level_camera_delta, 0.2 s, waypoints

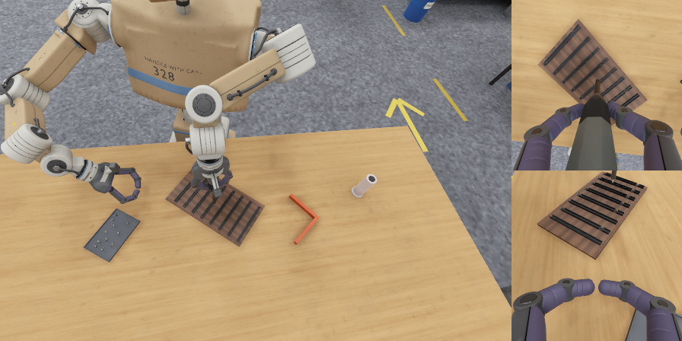R -281 798 356, 70 72 1, 1 1 -100, 3, tips 0 -10 129, 0 9 130. L -41 669 325, 2 100 4, -95 3 -32, 23, tips 0 19 146, 0 -20 146. Base. Camera 1637, 11 86 49, 99 -12 0

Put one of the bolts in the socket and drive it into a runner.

R462511464501497532502t500499500i500501501 L533511465499500500485t500478491i500535482 B500500500
